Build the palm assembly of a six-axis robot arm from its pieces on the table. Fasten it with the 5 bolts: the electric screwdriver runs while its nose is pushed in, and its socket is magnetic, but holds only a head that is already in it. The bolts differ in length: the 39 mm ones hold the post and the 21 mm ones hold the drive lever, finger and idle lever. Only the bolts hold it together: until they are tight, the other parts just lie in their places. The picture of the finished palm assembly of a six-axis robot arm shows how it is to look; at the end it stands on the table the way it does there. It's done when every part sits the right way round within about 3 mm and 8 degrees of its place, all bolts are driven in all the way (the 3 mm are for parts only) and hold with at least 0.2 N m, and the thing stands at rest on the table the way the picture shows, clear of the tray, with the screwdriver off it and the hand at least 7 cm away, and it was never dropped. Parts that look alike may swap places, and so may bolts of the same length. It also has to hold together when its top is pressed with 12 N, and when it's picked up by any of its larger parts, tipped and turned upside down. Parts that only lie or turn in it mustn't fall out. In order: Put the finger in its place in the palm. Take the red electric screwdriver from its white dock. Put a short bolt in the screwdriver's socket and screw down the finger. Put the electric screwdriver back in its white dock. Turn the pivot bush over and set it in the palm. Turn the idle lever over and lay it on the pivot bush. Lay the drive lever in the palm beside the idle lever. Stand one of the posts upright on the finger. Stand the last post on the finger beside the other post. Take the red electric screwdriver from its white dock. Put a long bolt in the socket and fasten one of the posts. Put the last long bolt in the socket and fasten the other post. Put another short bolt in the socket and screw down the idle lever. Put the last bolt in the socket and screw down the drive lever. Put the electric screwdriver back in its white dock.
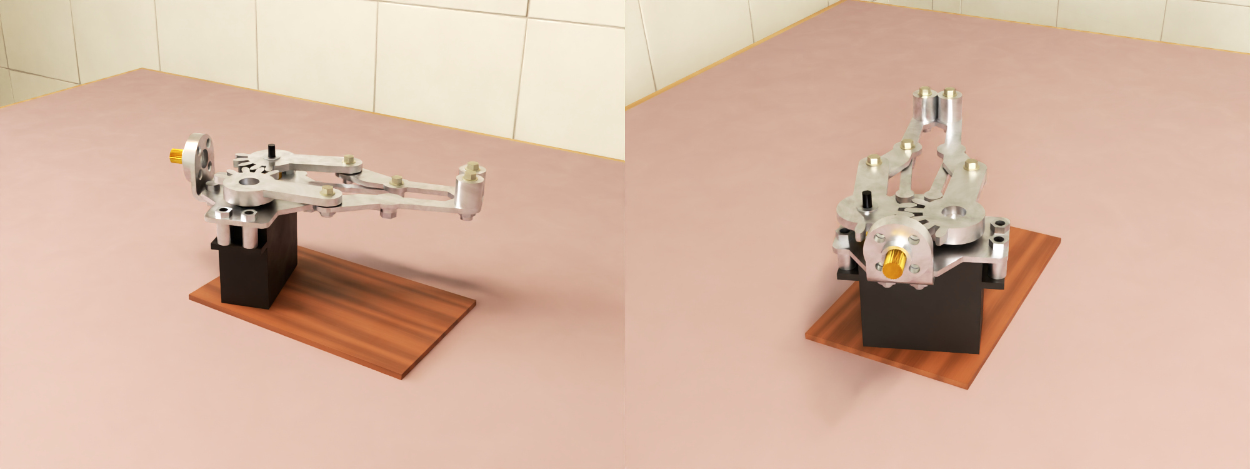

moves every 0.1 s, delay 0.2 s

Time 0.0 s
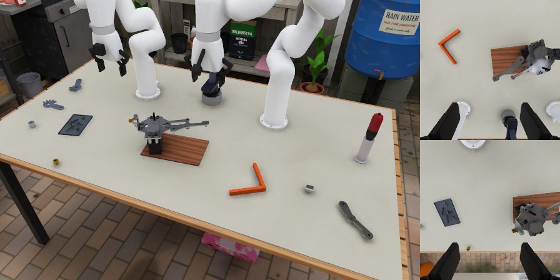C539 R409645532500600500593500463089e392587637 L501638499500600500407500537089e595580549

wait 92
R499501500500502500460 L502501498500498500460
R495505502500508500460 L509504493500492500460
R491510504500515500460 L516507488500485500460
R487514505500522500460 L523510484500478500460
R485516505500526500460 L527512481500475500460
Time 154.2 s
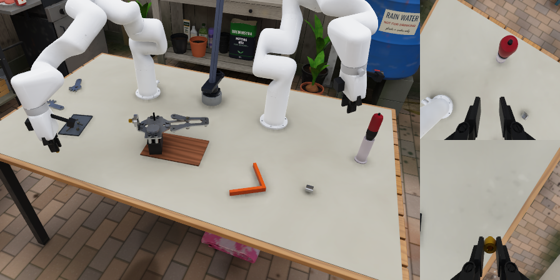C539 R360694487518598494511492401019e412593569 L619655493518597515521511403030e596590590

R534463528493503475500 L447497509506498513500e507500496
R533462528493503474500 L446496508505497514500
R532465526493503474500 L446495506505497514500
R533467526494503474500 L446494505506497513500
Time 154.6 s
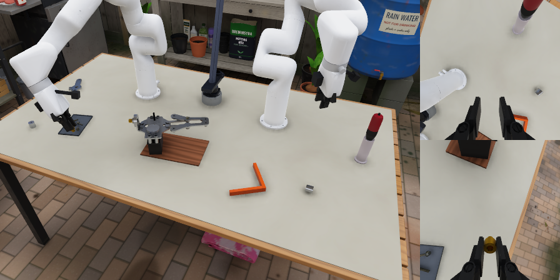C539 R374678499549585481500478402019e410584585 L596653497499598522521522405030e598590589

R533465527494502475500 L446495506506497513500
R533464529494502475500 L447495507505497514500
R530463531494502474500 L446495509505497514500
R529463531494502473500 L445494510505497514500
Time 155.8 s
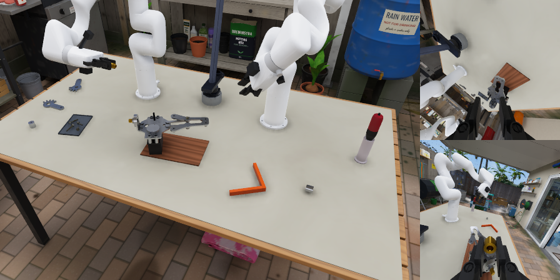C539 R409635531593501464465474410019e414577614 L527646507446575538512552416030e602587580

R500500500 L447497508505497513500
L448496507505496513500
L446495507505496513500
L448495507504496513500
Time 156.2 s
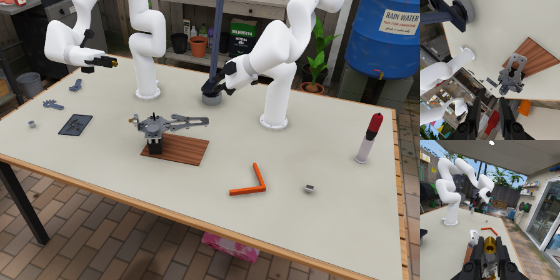C539 R410635532593499463464474410019e414577614 L503644511431560541504560420030e601584573

L447495508504496513500
L447496509505496513500
L447495511505496514500
L447493510505496514500
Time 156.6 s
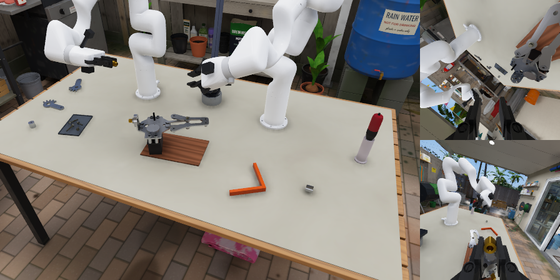C539 R410635532593499463464474410019e414577614 L480642515420544542496565424030e594580563

L446492508505496514500
L445493508505496514500
L445494509505496513500
L447494509505496512500
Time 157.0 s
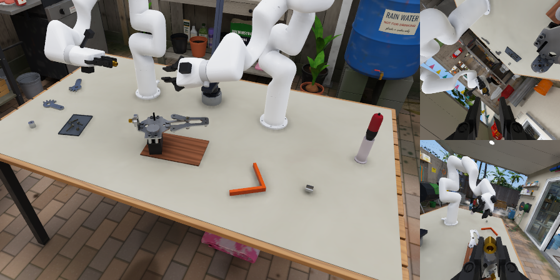C539 R410635532593499463464474410019e414577614 L457639519412524541486569429030e581577553

L449494508505496512500
L460496506504497510500
L475498504502498507500
L488499501501498504500
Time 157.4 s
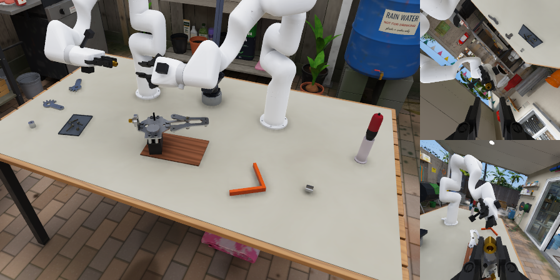C539 R410635532593499463464474410019e414577614 L435636522408505538477571434030e565578547

hold
L499500500
hold
hold
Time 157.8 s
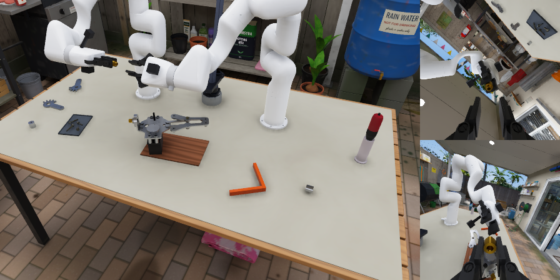C539 R410635532593499463464474410019e414577614 L430636523407500537474571434030e563578546

L500500500
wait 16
L497500501
L492499503
L486499507
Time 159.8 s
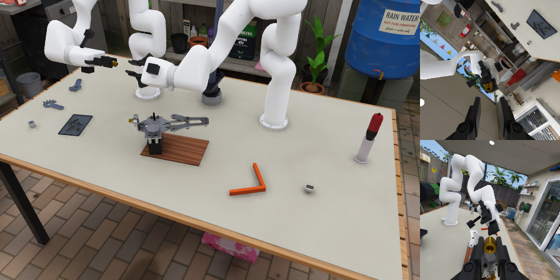C539 R410635532593499463464474410019e414577614 L430636523407500536474571434030e562578546

L481499509
L482499509
L484498508
L487498505
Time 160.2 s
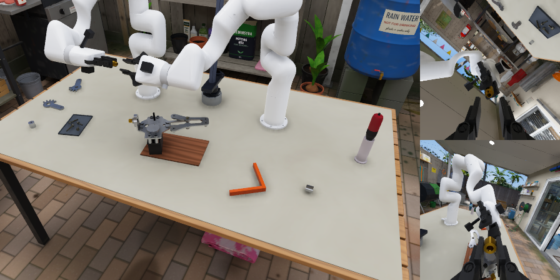C539 R410635532593499463464474410019e414577614 L423635527407500537474571434030e558579546

L490500503
L493500502
L496500502
L498499501
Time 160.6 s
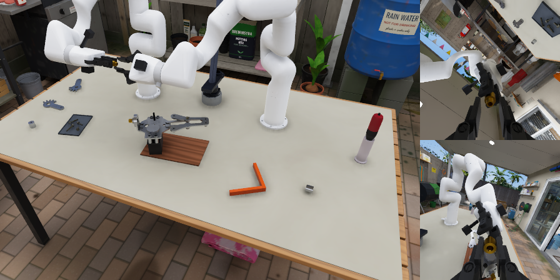C539 R410635532593499463464474410019e414577614 L418635528407500537474571434030e555580545

hold
hold
hold
hold
hold
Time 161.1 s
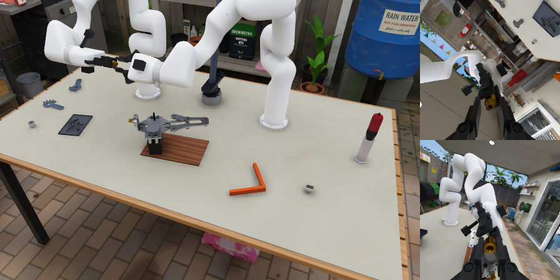C539 R410635532593499463464474410019e414577614 L418635529407500537474571434030e555580545

L500500500
L500500500500500500470
hold
hold
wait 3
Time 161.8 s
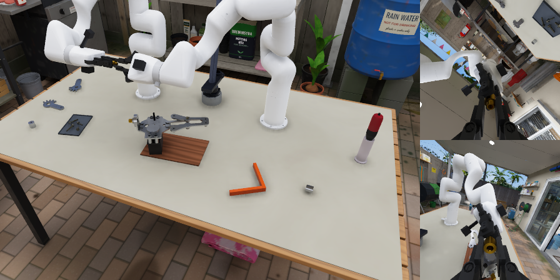C539 R410635532593499463464474410019e414577614 L418635529407500536474571434012e555580545

hold
hold
hold
hold
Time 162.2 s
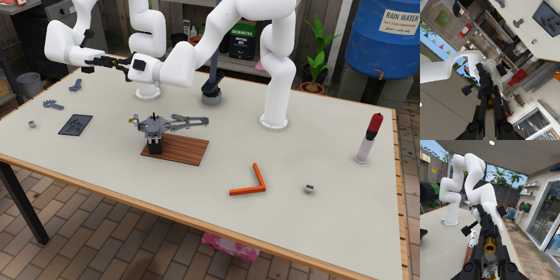C539 R410635532593499463464474410019e414577614 L417635529407500536474571434011e555580545

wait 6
R500500500500500500517
hold
hold
hold
hold
hold
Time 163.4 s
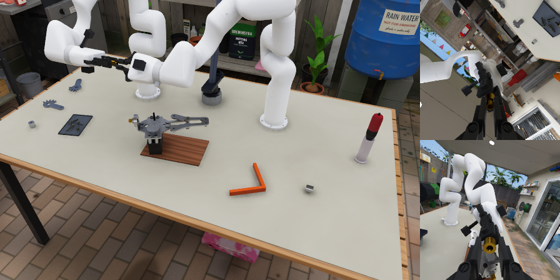C539 R410635532593499463464474410036e414577614 L417635529407500537474571434011e555580545

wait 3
R498500500
R495501501
R486501506
R477501510
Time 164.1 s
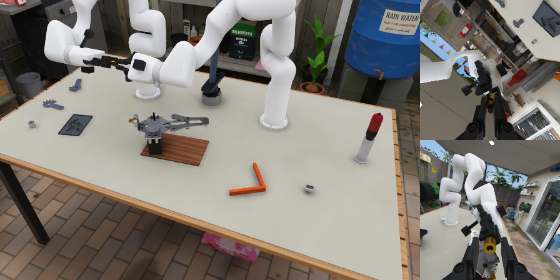C539 R409635532593499463464474410036e414577613 L417635529407500537474571434011e555580545

R469501512
R470501511
R476501509
R489501505
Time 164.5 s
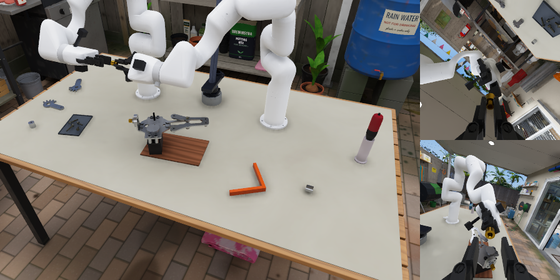C539 R399635536593499463464474410036e410578606 L418635529407500536474571434011e555580545

R496501502
hold
hold
hold
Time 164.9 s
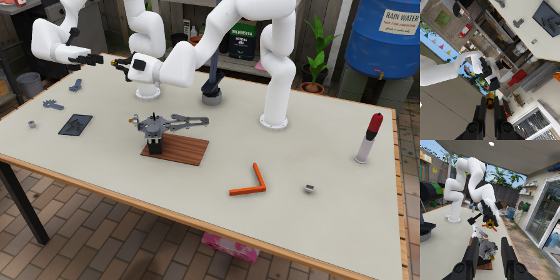C539 R394636538593499463464474410036e408579604 L417635529407500537474571434011e555580545

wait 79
R499500501501500500510 L501501500500500499500
R494505508504501502500 L504505499498500493500
R488511517508502505500 L508510497496500487500
R480518528513503507500 L511515496494500480500
